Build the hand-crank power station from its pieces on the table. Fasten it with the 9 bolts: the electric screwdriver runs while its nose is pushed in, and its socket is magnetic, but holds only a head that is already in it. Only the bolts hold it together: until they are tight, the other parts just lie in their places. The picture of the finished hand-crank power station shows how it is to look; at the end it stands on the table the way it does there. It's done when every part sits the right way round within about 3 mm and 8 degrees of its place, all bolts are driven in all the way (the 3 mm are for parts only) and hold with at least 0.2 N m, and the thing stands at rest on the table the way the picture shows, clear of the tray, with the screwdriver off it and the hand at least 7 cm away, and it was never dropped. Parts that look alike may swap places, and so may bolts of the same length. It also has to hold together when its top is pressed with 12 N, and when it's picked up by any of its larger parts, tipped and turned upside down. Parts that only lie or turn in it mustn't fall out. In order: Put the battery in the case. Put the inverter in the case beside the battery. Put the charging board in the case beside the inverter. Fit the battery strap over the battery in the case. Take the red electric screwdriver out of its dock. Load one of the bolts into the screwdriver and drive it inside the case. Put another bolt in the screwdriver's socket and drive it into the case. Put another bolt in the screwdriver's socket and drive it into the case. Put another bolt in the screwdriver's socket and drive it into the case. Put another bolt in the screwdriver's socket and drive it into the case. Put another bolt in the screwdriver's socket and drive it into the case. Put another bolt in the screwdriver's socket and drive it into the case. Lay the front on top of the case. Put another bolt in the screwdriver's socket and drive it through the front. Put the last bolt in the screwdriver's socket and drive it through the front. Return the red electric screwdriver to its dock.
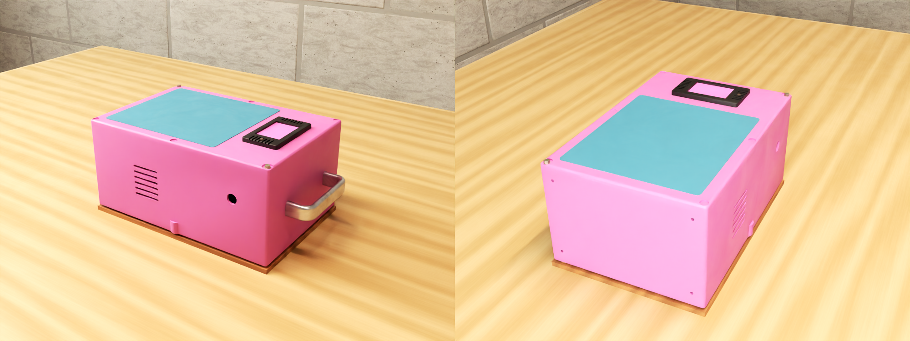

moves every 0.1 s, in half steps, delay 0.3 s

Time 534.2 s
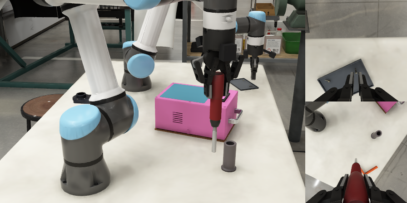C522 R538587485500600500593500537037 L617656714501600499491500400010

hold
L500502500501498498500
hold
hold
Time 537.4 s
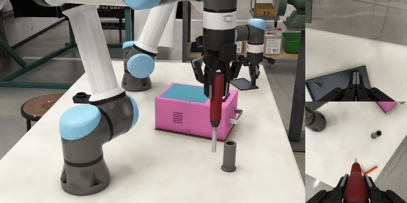C522 R538587485500600500593500537037 L617665714502600500503500400000

hold
L499506497
L498494499
L498476499
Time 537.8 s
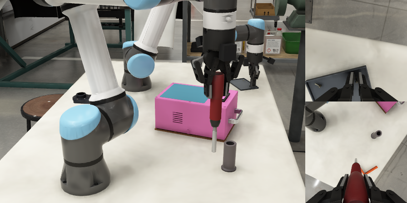C522 R538587485500600500593500537037 L617665714502600501503500400010

L500466500
L502466501
L500480500
hold
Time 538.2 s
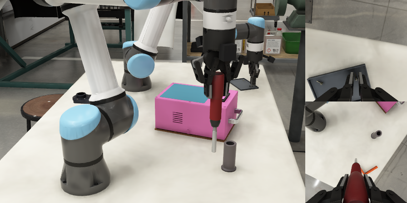C522 R538587485500600500593500537037 L617661714502600500503500400010

L500500500
hold
hold
hold
hold
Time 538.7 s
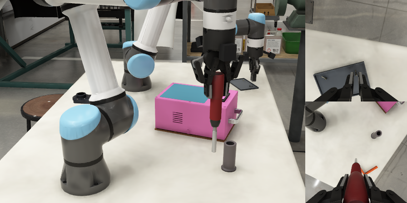C522 R538587485500600500593500537037 L617658714502600500503500400010

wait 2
L500508500500494500500
L500518500500486500500
L501524503500484500500
L501522503500486500500
L499520502500490500500
L500516500
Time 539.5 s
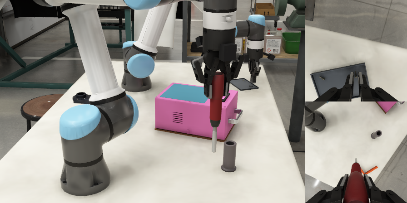C522 R538587485500600500593500537037 L617661714502600500511500401010

L500510500
L500508500
hold
hold
